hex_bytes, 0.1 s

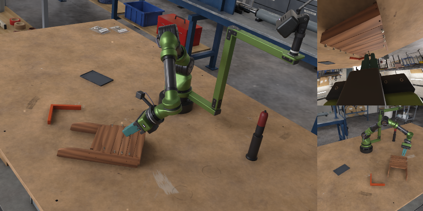R -20 814 1173, -65 73 23, -34 0 -94, 6. Camera 1696, 6 51 86, 99 -11 0

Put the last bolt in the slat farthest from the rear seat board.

8398417BA7B17277C0FF7
